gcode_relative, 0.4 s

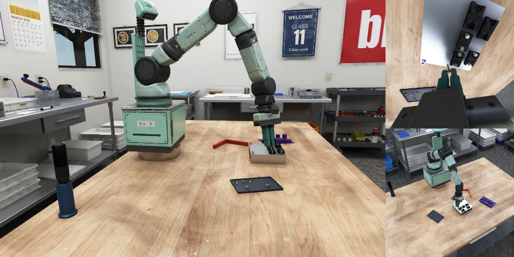R 481 -44 87, 13 -14 -98, 87 49 4, 8. Camera 391 -1065 372, -21 95 -22, 98 21 -2

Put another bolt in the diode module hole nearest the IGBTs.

G91 G1 X6.6 Y58.9 Z6.4 A-21.7 B-9.9 C3.3 S0.3
